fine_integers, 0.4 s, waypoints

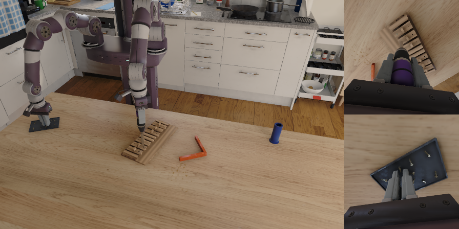R 463 -315 22, -6 -1 -100, 16 -99 0, 9. L 525 252 194, 0 0 -100, -86 -52 0, 36. Base. Camera 1397 602 876, -79 -19 -58, -23 97 0
46331,-31454,2167,31207,2577,-959,887,52499,25239,19352,27356,-15435,63,3561,0,0,0

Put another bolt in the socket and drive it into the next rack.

46250,-31405,1617,31220,2544,-915,944,52454,25211,19010,27358,-15435,70,2563,-3,-5,1
